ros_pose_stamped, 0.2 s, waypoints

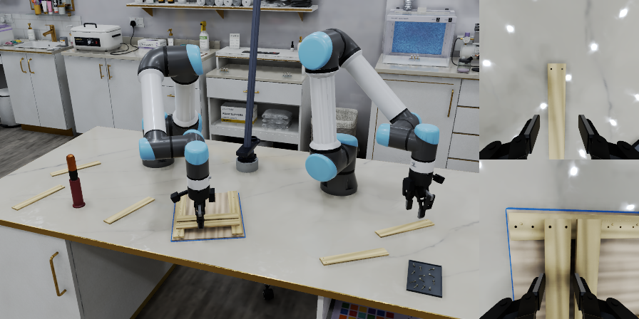R 530 13 43, -12 -6 -99, -90 -41 14, 41. L 286 713 81, 1 0 -100, 77 64 1, 56. Camera 1807 642 905, -85 -32 -41, -34 94 -2
right_pose: {position: {x: 0.5297, y: 0.0131, z: 0.0430}, orientation: {x: 0.839, y: -0.540, z: -0.037, w: 0.059}}
right_gripper: {position: 0.0411}
left_pose: {position: {x: 0.2863, y: 0.7133, z: 0.0806}, orientation: {x: 0.424, y: 0.906, z: 0.001, w: 0.004}}
left_gripper: {position: 0.0562}

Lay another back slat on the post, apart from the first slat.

right_pose: {position: {x: 0.5276, y: 0.0124, z: 0.0430}, orientation: {x: 0.839, y: -0.540, z: -0.036, w: 0.059}}
